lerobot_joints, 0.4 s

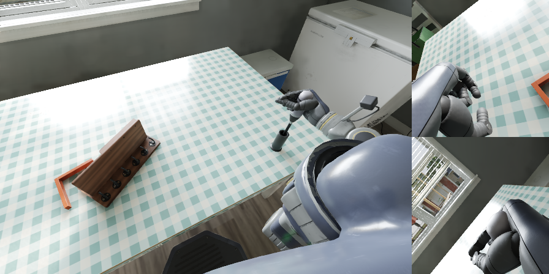R joints 91 13 -18 110 86 -81 32, 383 -421 251, 71 70 -5, 71 -71 1, 0, tips 11 27 123, 21 27 114, 7 38 73, -10 38 73, -22 37 72. L joints 75 56 -57 101 44 -88 17, 486 423 154, 0 0 -100, -97 -26 0, 7, tips 17 -31 106, 18 -63 108, 7 -44 74, -10 -40 66, -22 -39 60. Torso joints 505. Base. Head -25 53. Camera 100 -31 597, 54 -25 -80, -42 -91 0
{"right_j1.pos": 90.7, "right_j2.pos": 13.0, "right_j3.pos": -17.6, "right_j4.pos": 110.4, "right_j5.pos": 86.5, "right_j6.pos": -81.5, "right_j7.pos": 31.7, "right_grip.pos": 0, "right_thumb_x.pos": 11.4, "right_thumb_y.pos": 27.5, "right_thumb_z.pos": 122.5, "right_index_x.pos": 21.1, "right_index_y.pos": 27.4, "right_index_z.pos": 114.3, "right_middle_x.pos": 6.6, "right_middle_y.pos": 38.1, "right_middle_z.pos": 73.0, "right_ring_x.pos": -9.7, "right_ring_y.pos": 37.8, "right_ring_z.pos": 73.0, "right_little_x.pos": -21.8, "right_little_y.pos": 36.6, "right_little_z.pos": 71.8, "left_j1.pos": 74.8, "left_j2.pos": 56.0, "left_j3.pos": -57.3, "left_j4.pos": 101.1, "left_j5.pos": 44.0, "left_j6.pos": -87.7, "left_j7.pos": 17.1, "left_grip.pos": 8, "left_thumb_x.pos": 17.4, "left_thumb_y.pos": -31.1, "left_thumb_z.pos": 106.4, "left_index_x.pos": 17.6, "left_index_y.pos": -63.5, "left_index_z.pos": 107.9, "left_middle_x.pos": 6.5, "left_middle_y.pos": -43.7, "left_middle_z.pos": 73.9, "left_ring_x.pos": -9.7, "left_ring_y.pos": -40.4, "left_ring_z.pos": 65.7, "left_little_x.pos": -21.6, "left_little_y.pos": -38.8, "left_little_z.pos": 59.6, "t1.pos": 504.6, "forward.pos": 0.0, "left.pos": 0.0, "turn_left.pos": 0.0, "pan.pos": -25.0, "tilt.pos": 53.0}

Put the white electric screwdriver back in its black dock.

{"right_j1.pos": 90.9, "right_j2.pos": 11.8, "right_j3.pos": -17.4, "right_j4.pos": 109.9, "right_j5.pos": 86.2, "right_j6.pos": -81.9, "right_j7.pos": 29.9, "right_grip.pos": 0, "right_thumb_x.pos": 29.6, "right_thumb_y.pos": 49.1, "right_thumb_z.pos": 114.8, "right_index_x.pos": 22.9, "right_index_y.pos": 17.7, "right_index_z.pos": 106.6, "right_middle_x.pos": 6.7, "right_middle_y.pos": 39.0, "right_middle_z.pos": 67.9, "right_ring_x.pos": -9.9, "right_ring_y.pos": 40.1, "right_ring_z.pos": 66.3, "right_little_x.pos": -21.1, "right_little_y.pos": 39.3, "right_little_z.pos": 59.6, "left_j1.pos": 74.9, "left_j2.pos": 56.0, "left_j3.pos": -57.3, "left_j4.pos": 101.1, "left_j5.pos": 44.0, "left_j6.pos": -87.7, "left_j7.pos": 17.1, "left_grip.pos": 8, "left_thumb_x.pos": 17.5, "left_thumb_y.pos": -30.9, "left_thumb_z.pos": 106.9, "left_index_x.pos": 17.3, "left_index_y.pos": -62.8, "left_index_z.pos": 108.3, "left_middle_x.pos": 5.7, "left_middle_y.pos": -43.9, "left_middle_z.pos": 73.8, "left_ring_x.pos": -9.7, "left_ring_y.pos": -40.5, "left_ring_z.pos": 65.1, "left_little_x.pos": -21.4, "left_little_y.pos": -38.9, "left_little_z.pos": 59.1, "t1.pos": 504.7, "forward.pos": 0.1, "left.pos": 0.1, "turn_left.pos": 0.0, "pan.pos": -24.8, "tilt.pos": 53.0}
